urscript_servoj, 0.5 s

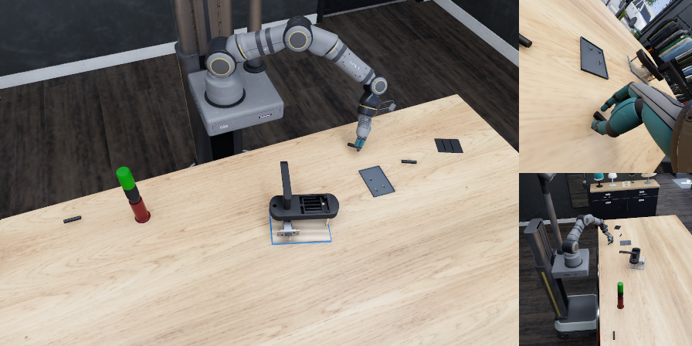R joints -68 62 -10 65 -29 68 120, 384 395 775, 0 0 -100, 73 -68 0, 12, tips 13 22 104, 13 57 105, 6 37 62. Torso joints 504. Base. Camera 1124 -264 1789, -58 22 -79, 35 94 0
servoj([-1.1850, 1.0801, -0.1659, 1.1320, -0.5107, 1.1815, 2.0995])
rq_move(216)
set_thumb([0.013, 0.022, 0.104])
set_index([0.013, 0.057, 0.105])
set_middle([0.006, 0.037, 0.062])
set_torso([0.504])
set_base([0.000, 0.000, 0.0000])

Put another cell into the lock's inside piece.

servoj([-1.1848, 1.0866, -0.1670, 1.1332, -0.5113, 1.1723, 2.1041])
rq_move(212)
set_index([0.013, 0.059, 0.106])
set_base([0.000, 0.000, -0.0001])
